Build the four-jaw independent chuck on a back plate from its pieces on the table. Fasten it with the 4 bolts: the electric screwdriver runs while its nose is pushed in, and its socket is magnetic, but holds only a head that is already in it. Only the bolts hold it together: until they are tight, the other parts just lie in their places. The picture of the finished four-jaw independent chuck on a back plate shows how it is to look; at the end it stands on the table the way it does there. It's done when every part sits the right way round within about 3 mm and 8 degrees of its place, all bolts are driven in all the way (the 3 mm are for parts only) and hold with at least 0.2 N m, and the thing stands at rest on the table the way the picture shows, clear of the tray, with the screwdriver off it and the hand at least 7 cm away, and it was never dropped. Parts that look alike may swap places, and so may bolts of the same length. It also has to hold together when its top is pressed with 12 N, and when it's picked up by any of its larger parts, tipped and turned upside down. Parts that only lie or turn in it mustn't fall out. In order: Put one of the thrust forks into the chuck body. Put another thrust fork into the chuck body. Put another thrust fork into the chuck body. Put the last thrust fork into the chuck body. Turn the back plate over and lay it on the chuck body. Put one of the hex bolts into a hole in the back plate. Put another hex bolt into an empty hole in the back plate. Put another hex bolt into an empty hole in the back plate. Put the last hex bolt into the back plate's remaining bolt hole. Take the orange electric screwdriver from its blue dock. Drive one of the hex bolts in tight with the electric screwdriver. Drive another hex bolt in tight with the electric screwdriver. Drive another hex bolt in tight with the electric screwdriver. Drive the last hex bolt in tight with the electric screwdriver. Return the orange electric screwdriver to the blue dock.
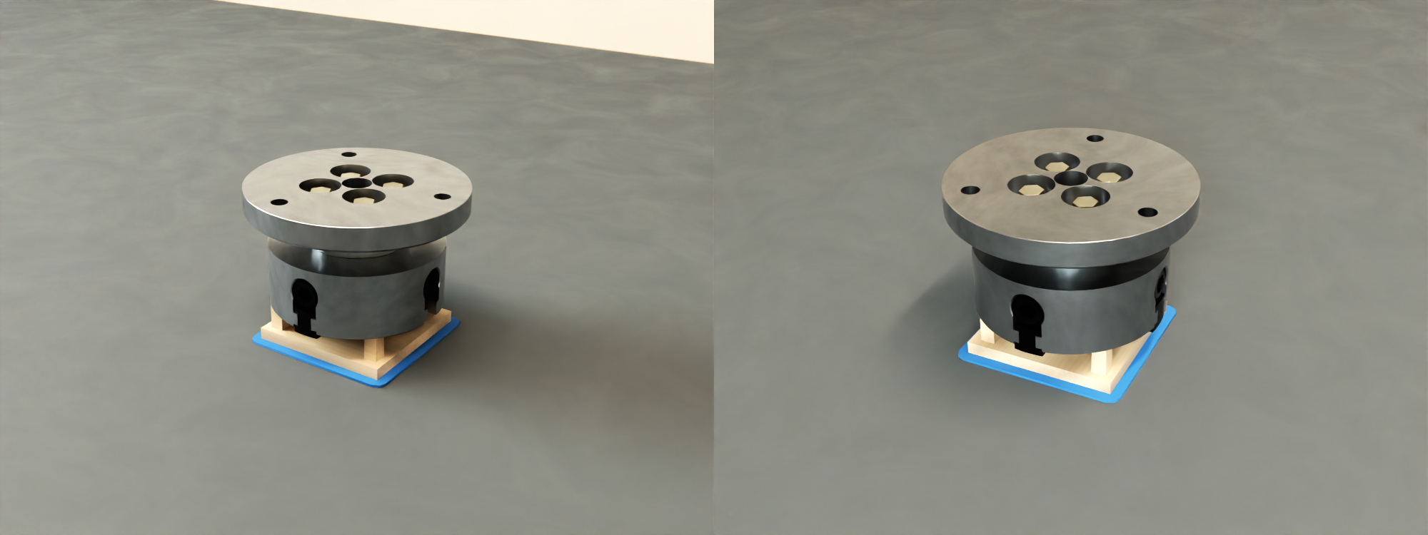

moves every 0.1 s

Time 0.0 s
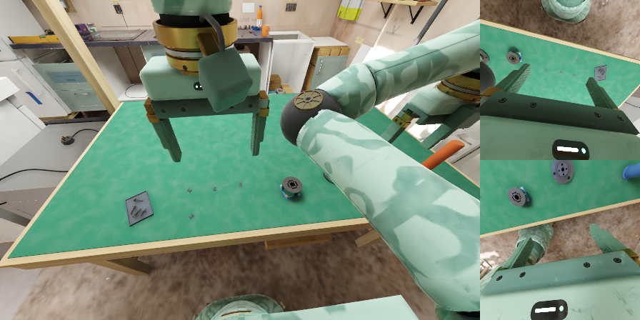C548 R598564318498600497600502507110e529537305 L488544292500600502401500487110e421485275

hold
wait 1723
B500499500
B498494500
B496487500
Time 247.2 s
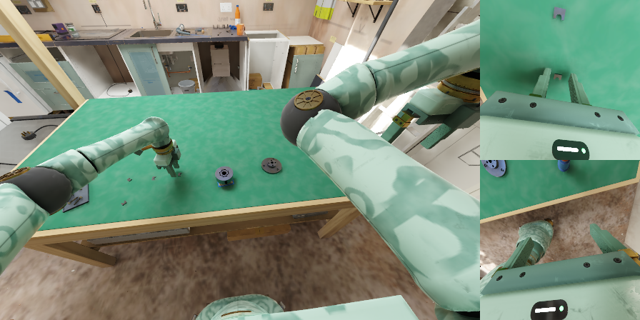C548 R598564318498600497600502507110e529537305 L431632355502600500498500600036e407563286

hold
hold
hold
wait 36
L500500500500500500487
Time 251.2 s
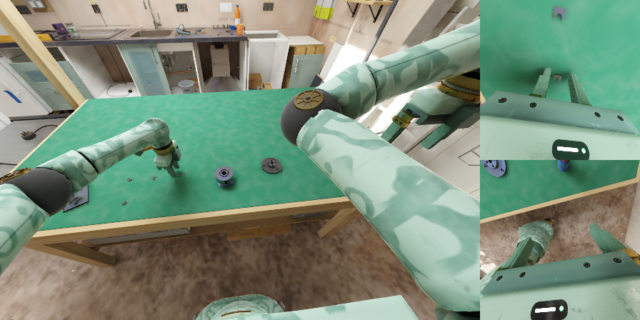C548 R598564318498600497600502507110e529537305 L431632355502600500498500600036e407563286

L501502499
L501504498
L501504498
L501504498
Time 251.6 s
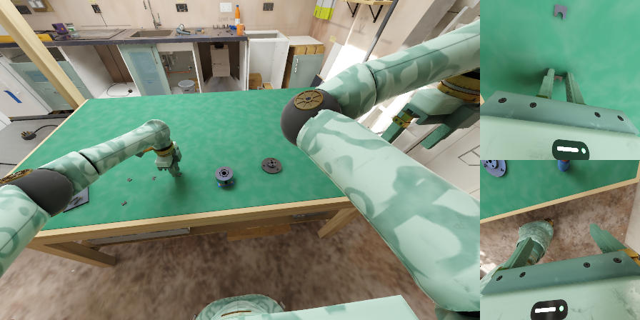C548 R598564318498600497600502507110e529537305 L431634355502600500498500600023e407564286

L501505498
L501505498
L501504499
L501503500
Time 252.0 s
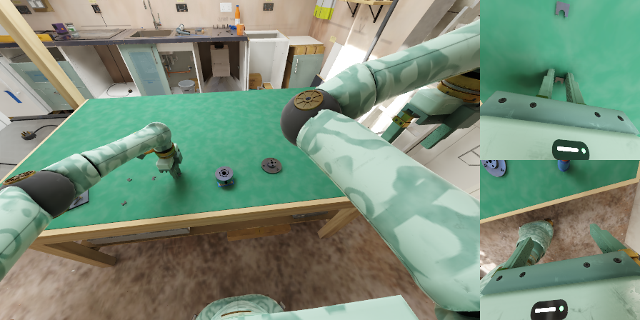C548 R598564318498600497600502507110e529537305 L432636354502600500498500600023e408565286

L500503500
L500499500
hold
hold
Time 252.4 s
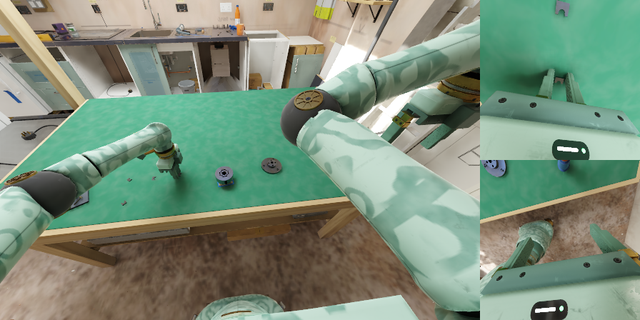C548 R598564318498600497600502507110e529537305 L432636354502600500498500600023e408565286

hold
hold
hold
L500500499500500500477
hold
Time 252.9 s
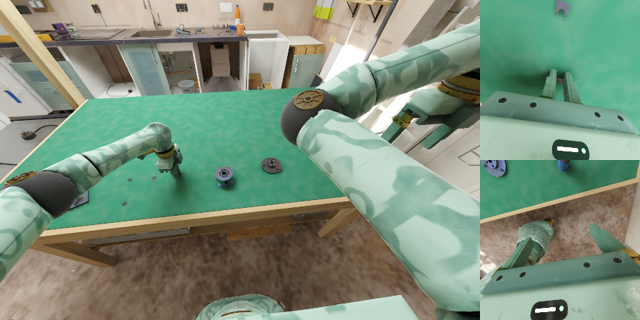C548 R598564318498600497600502507110e529537305 L432636354502600500498500600015e408565286

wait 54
L500499500
L500495500
L501491500500501501500
L504487499501504503500
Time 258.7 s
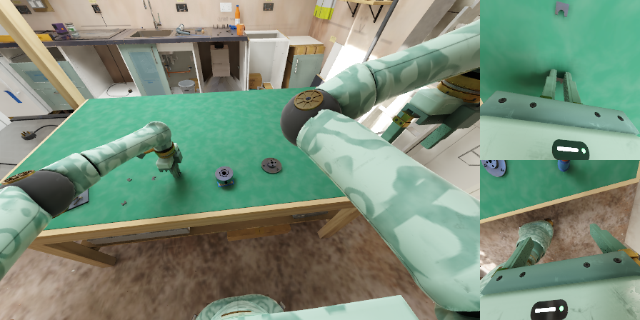C548 R598564318498600497600502507110e529537305 L432634354502600500498500600015e408564286

L507485497502508506500
L512483494503513510500
L516484492505518513500
L522490490507524517500
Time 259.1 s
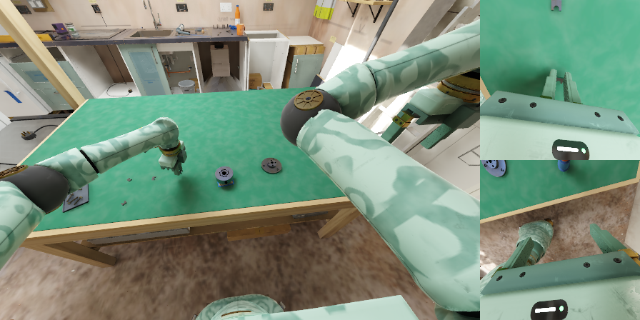C548 R598564318498600497600502507110e529537305 L437628353489599506516496599015e406561286

L525494489508527519500
L528494489510528519500
L529493490512529519500
L532493490514528518500
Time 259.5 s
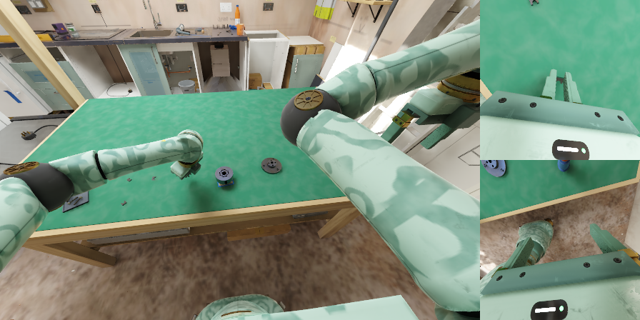C548 R598564318498600497600502507110e529537305 L449625348470591528555492583015e409561288

L534492489515527517500
L535489488517526517500
L537487487520525517500
L539486486523523516500
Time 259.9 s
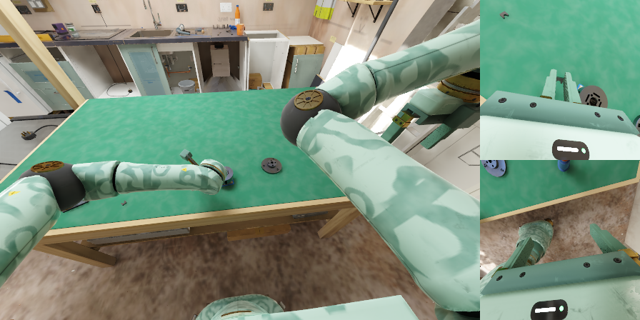C548 R598564318498600497600502507110e529537305 L465621343466571561584493555015e415563290

L540486485525520515500
L541488485526516514500
L542490485526513513500
L536494486523509510500
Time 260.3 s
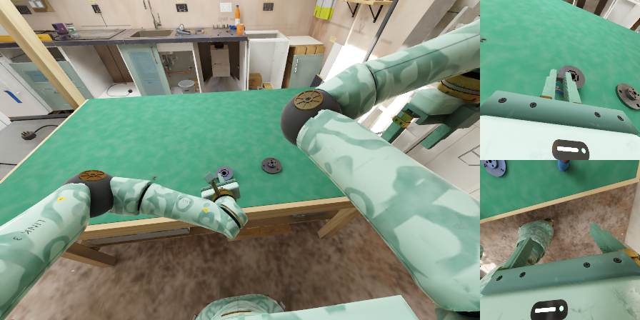C548 R598564318498600497600502507110e529537305 L483616335473538589595497530015e428571289

L527498488519505507500e529522492
L515503493512502504500
L508504497506501502500
L502503499502501501500
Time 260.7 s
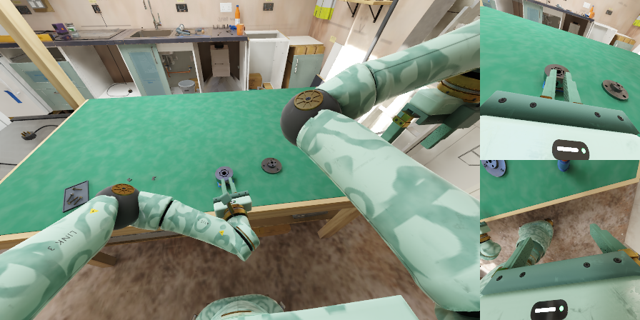C548 R598564318498600497600502507110e529537305 L491616332476518595597498525015e436578287

hold
hold
hold
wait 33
L500499501
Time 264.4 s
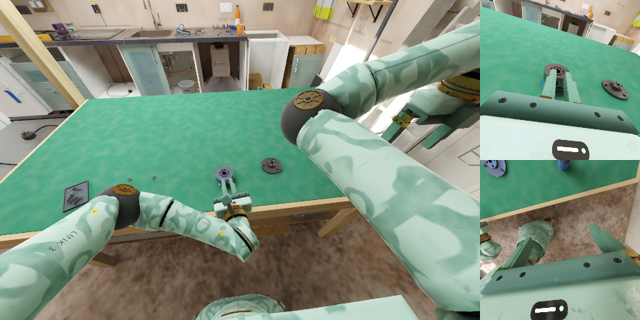C548 R598564318498600497600502507110e529537305 L491617332476518596597498524015e436578287

L499500505
L497501511
L495502517
L494502523
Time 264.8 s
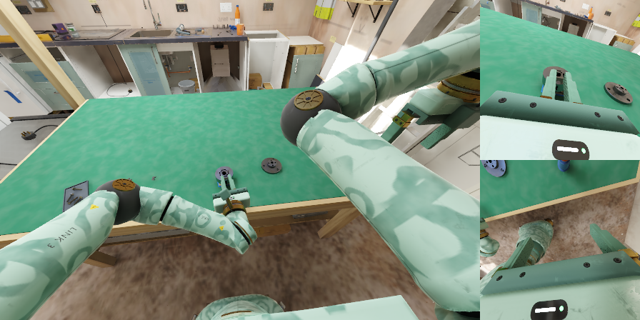C548 R598564318498600497600502507110e529537305 L490617337476517596597499524015e437575289

L493503527
L492503527500499500500
L493503523e505486507
L495503518
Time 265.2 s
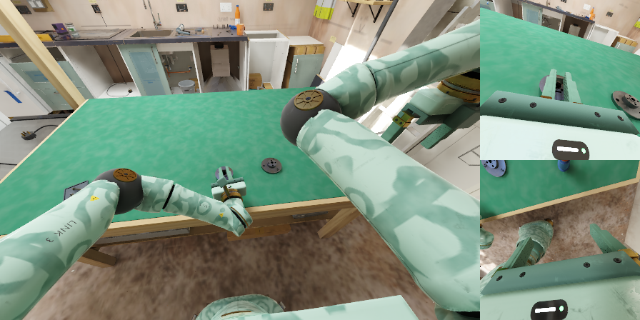C548 R598564318498600497600502507110e529537305 L487619348475517595597499525015e439570291

L497503512
L498502507
L499502503
hold
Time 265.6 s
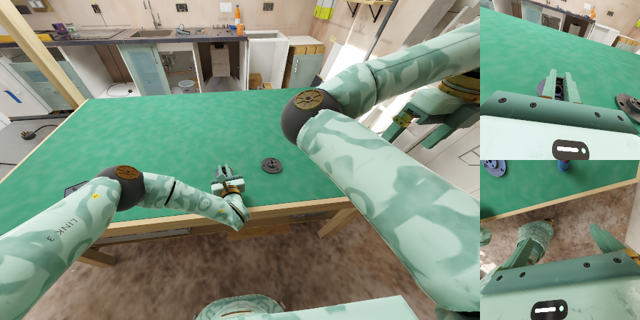C548 R598564318498600497600502507110e529536305 L486620351475517595597499525015e440568292

hold
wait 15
L500501499
L500502499
L500502499
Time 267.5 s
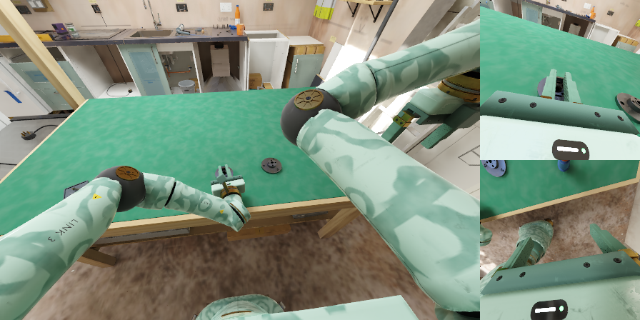C548 R598564318498600497600502507110e529536305 L486620351475517595597499525015e440568292

L500501500
L500501500
L500502500
hold
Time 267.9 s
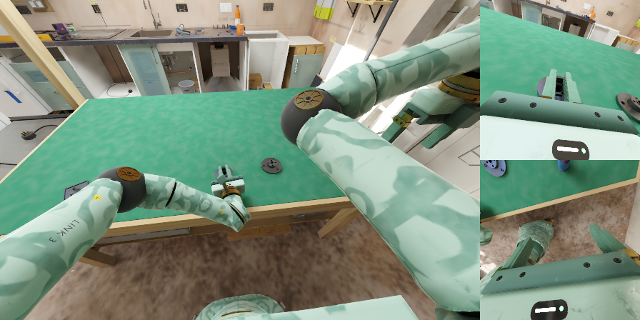C548 R598564318498600497600502507110e529537306 L486621351475517595597499525015e441569292

hold
L500502501
L499502501
L499502501
L499502502
hold
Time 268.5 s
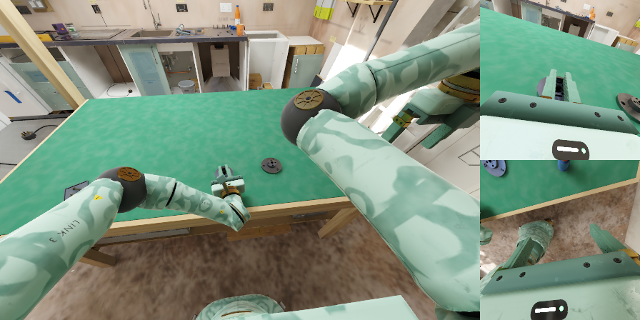C548 R598564318498600497600502507110e529537306 L486621351475517595597499525015e441569292

L499500501
L499500501
L499500501502500501500
L499501501503500501500
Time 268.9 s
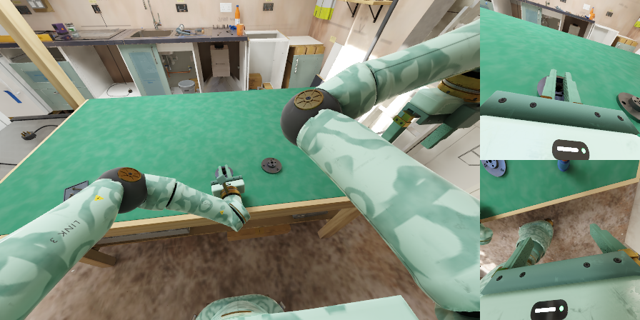C548 R598564318498600497600502507110e529536306 L486621351476516596597499525015e441569292

L500501501503500501500
L500501501503500501500
L500500501504500501500
L500500501505500501500
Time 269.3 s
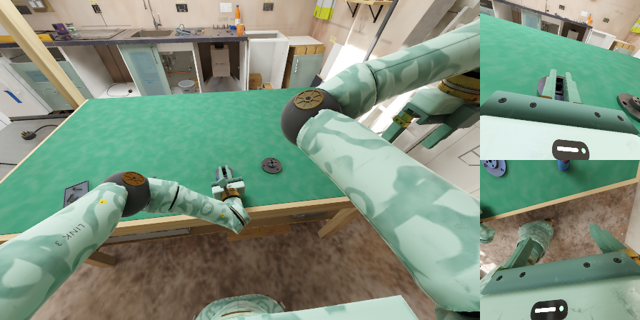C548 R598564318498600497600502507110e529536306 L486622351475510596597499525015e442571291

L500500501504500501500
hold
L499500501501500500500
hold
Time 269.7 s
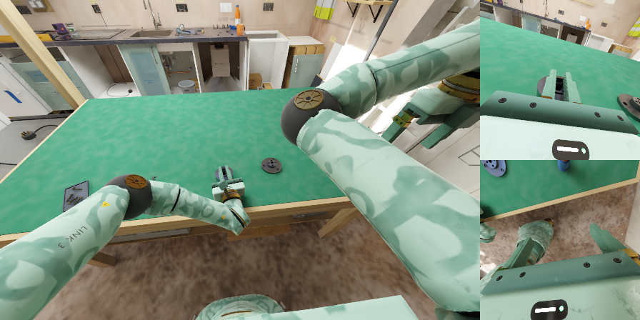C548 R598564318498600497600502507110e529536306 L486622351475507597597499525015e443573290

L499501501
hold
L500501501
hold
L500501500
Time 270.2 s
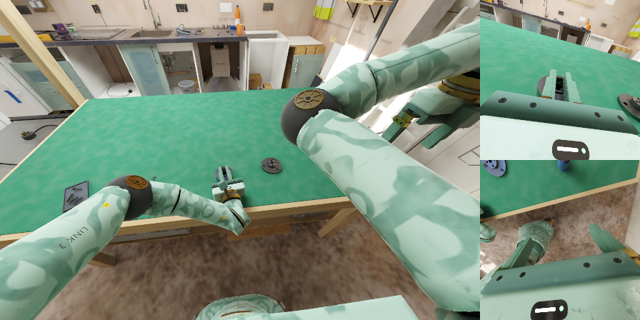C548 R598564318498600497600502507110e529536306 L486622351475507597597499525015e443573290

L500502500
hold
hold
hold
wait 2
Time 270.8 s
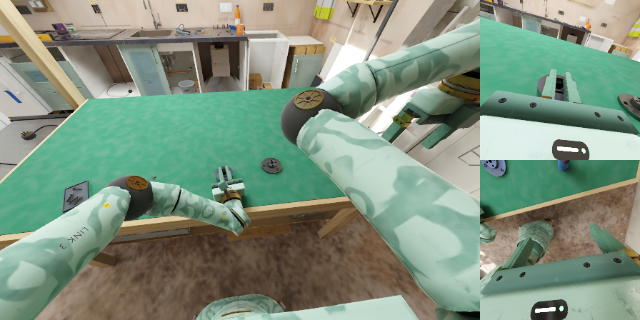C548 R598564318498600497600502507110e529536306 L486622351475507597597499525015e443573290

Le464577442
L500500500500500500514
L495500500501501501507
L490500501
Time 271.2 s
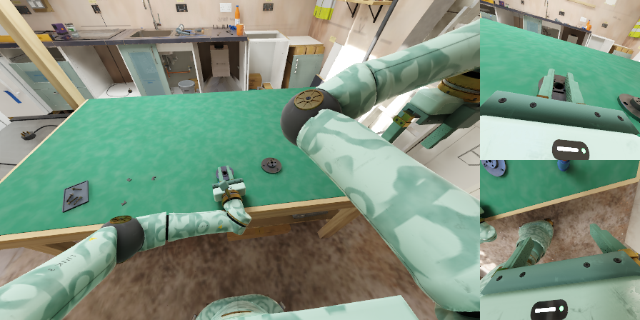C548 R598564318498600497600502507110e528537306 L486622351475506597597499525023e434593275

hold
hold
hold
hold
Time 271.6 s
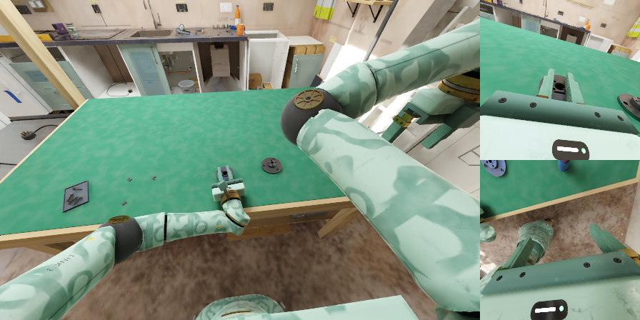C548 R598564318498600497600502507110e529536305 L486622351476507597597499525023e434593275

hold
hold
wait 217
L500498499
L500494499
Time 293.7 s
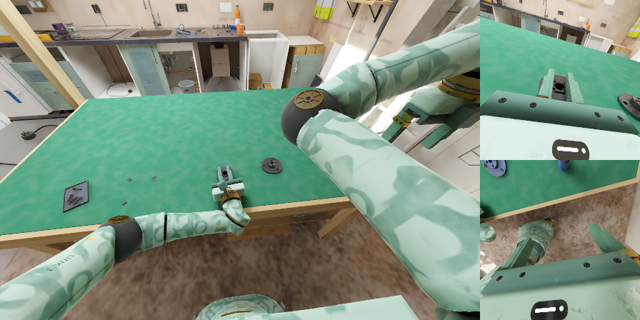C548 R598564318498600497600502507110e529536305 L486622351476507597597499524023e434593275

L497490499499498500514
L491488499496496499500
L482489499493491497500
L471491500489486494500
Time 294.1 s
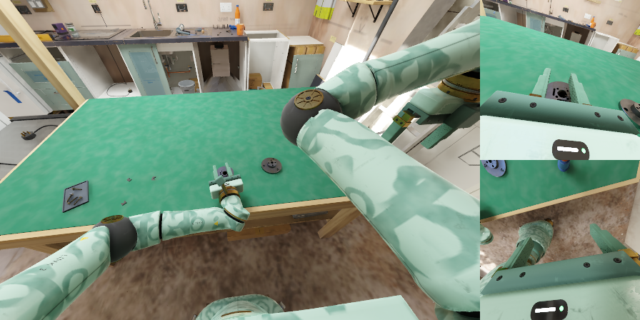C548 R598564318498600497600502507110e529536305 L482618351470512595595498530037e431592275

L461496500485480492500
L453501498482476489500
L449505496481474487500e499507491
L449507495481474485500
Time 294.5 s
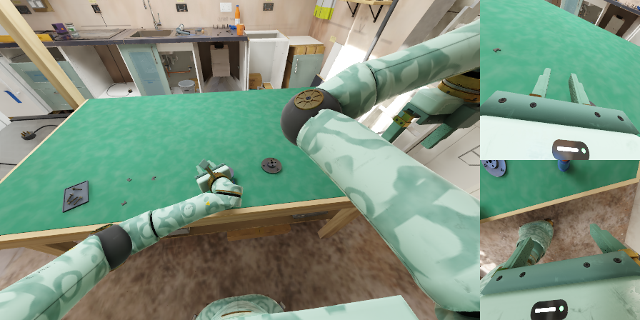C548 R598564318498600497600502507110e529536305 L464618351447540575581496559037e429595271

L450506495482473483500
L451504495483474480500
L452503495484474478500
L453504496486475477500
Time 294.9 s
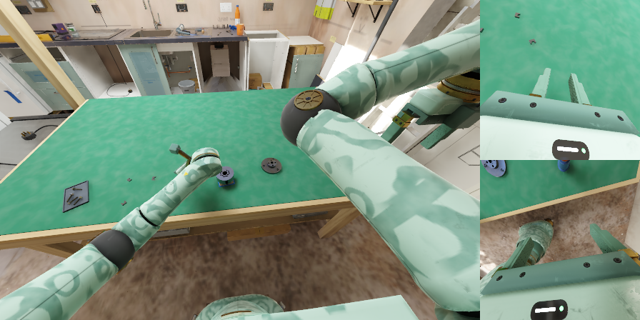C548 R598564318498600497600502507110e529537305 L442620351441570540552495585037e430597270

L456505497488476476500
L458504497489478475500
L459503497491478473500e492488512
L459504497493479472500
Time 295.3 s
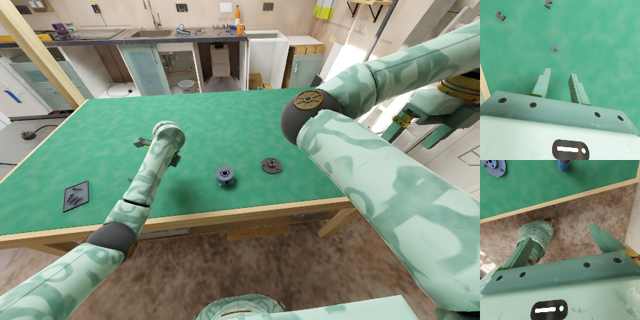C548 R598564318498600497600502507110e529537305 L423622350464593511520496598037e430594273

L461505498495482473500
L467509498496485476500
L475512498498489482500
L483515498499493488500
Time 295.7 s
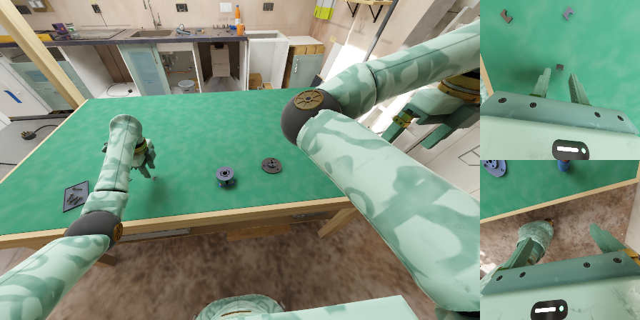C548 R598564318498600497600502507110e529537305 L408626349496600500497500600037e422588276

L491515498500496494500
L496512499
L500508500
hold
